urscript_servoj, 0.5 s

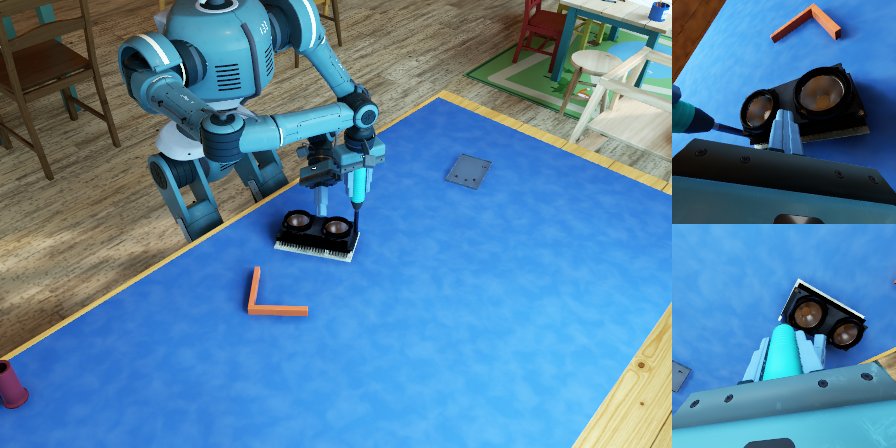R joints 89 9 -91 80 -92 88 -88, 476 18 162, 1 0 -100, -36 -93 0, 34. L joints 20 29 -59 123 12 -56 161, 395 -22 69, 57 -57 -59, -79 -20 -57, 0. Torso joints 370. Base. Camera 1231 -883 1056, -51 56 -65, 73 68 2
servoj([1.5474, 0.1625, -1.5879, 1.4043, -1.5983, 1.5434, -1.5291]) # right
rq_move(177) # right
servoj([0.3517, 0.5069, -1.0257, 2.1469, 0.2031, -0.9792, 2.8136]) # left
rq_move(255) # left
set_torso([0.370])
set_base([0.000, 0.000, 0.0000])

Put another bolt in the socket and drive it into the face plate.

servoj([1.5409, 0.1634, -1.5943, 1.4076, -1.6060, 1.5363, -1.5256]) # right
rq_move(255) # right
servoj([0.3531, 0.5047, -1.0293, 2.1386, 0.2113, -0.9821, 2.8120]) # left
set_base([0.000, 0.000, -0.0001])
